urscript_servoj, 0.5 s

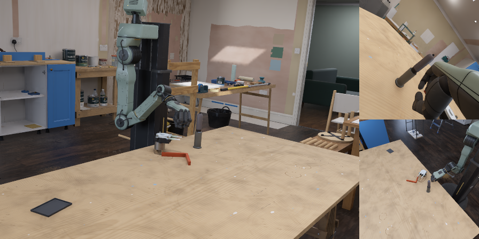R joints -103 -7 144 -23 -85 8, 61 426 93, 20 29 -94, 9 95 31, 1, tips 22 42 129, 24 71 130, 8 52 89, -13 48 80. Torso joints 505. Base. Camera 1710 1706 615, -76 -61 -22, -63 77 7
servoj([-1.7996, -0.1247, 2.5172, -0.3979, -1.4906, 0.1309])
rq_move(254)
set_thumb([0.022, 0.042, 0.129])
set_index([0.024, 0.071, 0.130])
set_middle([0.008, 0.052, 0.089])
set_ring([-0.013, 0.048, 0.080])
set_torso([0.505])
set_base([0.000, 0.000, 0.0000])

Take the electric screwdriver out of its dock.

servoj([-1.7776, -0.1652, 2.5311, -0.2318, -1.3686, -0.2209])
set_base([0.000, 0.000, 0.0004])
